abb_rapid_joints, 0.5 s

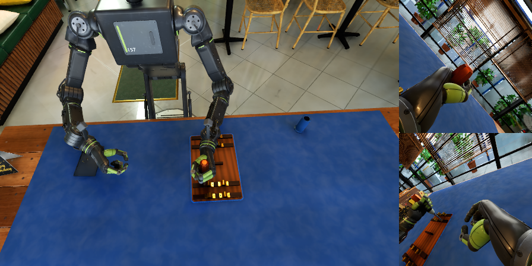R joints 28 30 -30 92 79 -42 32, 538 -50 125, -9 90 -42, 100 9 -1, 2, tips 18 35 106, 19 59 108, 6 44 74, -10 40 66, -21 39 60. L joints 19 25 -20 89 -30 -5 145, 638 186 183, 64 -77 5, -76 -64 -12, 0, tips 35 -64 102, 20 -38 68, 5 -36 68, -9 -32 64, -22 -30 62. Torso joints 391. Base. Camera 860 225 824, -53 0 -85, 4 100 -2
T_ROB_R: MoveAbsJ [28.0,29.6,-30.5,92.2,79.2,-42.0,32.3], vmax, fine, tool0;
T_ROB_R: g_MoveTo 1.5;
T_ROB_R: Set_thumb [17.6,34.9,106.4];
T_ROB_R: Set_index [18.5,59.0,107.9];
T_ROB_R: Set_middle [6.5,43.8,74.1];
T_ROB_R: Set_ring [-9.9,40.4,65.7];
T_ROB_R: Set_little [-21.1,39.4,59.6];
T_ROB_L: MoveAbsJ [19.1,24.9,-19.8,88.7,-29.7,-5.0,144.7], vmax, fine, tool0;
T_ROB_L: g_MoveTo 0.0;
T_ROB_L: Set_thumb [35.0,-64.1,102.2];
T_ROB_L: Set_index [19.9,-37.5,68.0];
T_ROB_L: Set_middle [5.5,-36.1,68.0];
T_ROB_L: Set_ring [-9.1,-32.0,63.9];
T_ROB_L: Set_little [-21.7,-30.2,61.8];
Set_torso [391.2];
Set_base [0.0,0.0,0.0];

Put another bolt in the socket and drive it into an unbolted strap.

T_ROB_R: g_MoveTo 0.9;
T_ROB_R: Set_thumb [17.4,35.3,106.0];
T_ROB_R: Set_index [18.6,58.7,107.9];
T_ROB_R: Set_middle [6.4,43.8,74.2];
T_ROB_R: Set_ring [-9.9,40.4,65.5];
T_ROB_R: Set_little [-20.7,39.7,58.8];
T_ROB_L: MoveAbsJ [19.6,25.2,-20.3,88.4,-29.4,-5.2,144.6], vmax, fine, tool0;
T_ROB_L: Set_thumb [34.6,-65.7,101.5];
T_ROB_L: Set_index [21.3,-46.6,57.1];
T_ROB_L: Set_middle [5.2,-45.8,58.2];
T_ROB_L: Set_ring [-10.4,-43.9,52.9];
T_ROB_L: Set_little [-21.9,-41.2,45.8];
Set_base [0.0,0.1,0.0];
